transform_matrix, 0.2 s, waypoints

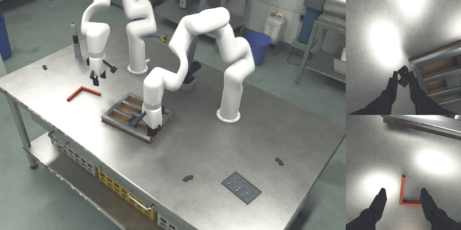R 390 -294 877, 1 1 -100, 95 32 1, 68. L 494 176 869, 1 0 -100, -25 -97 0, 23. Camera 1370 960 1989, -60 -46 -66, -63 78 3
right matrix: -0.324 0.946 0.010 0.390 0.946 0.324 0.006 -0.294 0.003 0.011 -1.000 0.877; gripper: 0.068
left matrix: 0.969 -0.248 0.007 0.494 -0.248 -0.969 -0.003 0.176 0.008 0.001 -1.000 0.869; gripper: 0.023

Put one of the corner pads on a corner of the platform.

right matrix: -0.085 0.996 0.003 0.392 0.996 0.085 0.001 -0.343 0.001 0.003 -1.000 0.876
left matrix: 0.876 -0.483 0.004 0.466 -0.483 -0.876 0.003 0.170 0.002 -0.005 -1.000 0.867; gripper: 0.014
